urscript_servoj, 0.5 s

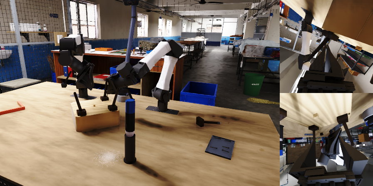R joints 31 19 75 79 40 -87, 331 -17 939, -34 69 -64, -87 -49 -7, 75. L joints 31 -18 142 2 33 -18, 241 32 887, -6 -94 -32, 97 2 -23, 6. Camera 1135 604 1220, -88 -37 -30, -39 92 2
servoj([0.5434, 0.3386, 1.3099, 1.3854, 0.6995, -1.5181]) # right
rq_move(1) # right
servoj([0.5433, -0.3097, 2.4864, 0.0294, 0.5737, -0.3056]) # left
rq_move(236) # left

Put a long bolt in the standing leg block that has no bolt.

servoj([0.5434, -0.3080, 2.5135, -0.0143, 0.5737, -0.2890]) # left
rq_move(255) # left
